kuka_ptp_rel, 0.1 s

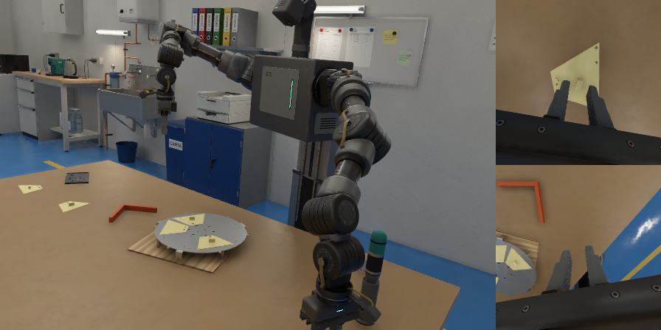R joints 120 43 -121 125 -70 12 11, 439 -301 1048, 0 -1 -100, -39 -92 1, 22. L joints 74 54 -121 38 -51 26 -8, 473 690 795, 1 0 -100, 100 -8 1, 26. Torso joints 787. Base. Camera 998 1158 1353, -53 -81 -26, -84 53 7

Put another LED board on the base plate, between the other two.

R: PTP_REL {A1 0.03, A2 0.04, A3 0.01, A4 0.10, A5 -0.01, A6 -0.02, A7 0.06}
L: PTP_REL {A1 -0.98, A2 -0.49, A3 0.05, A4 -0.94, A5 0.71, A6 0.48, A7 0.16}
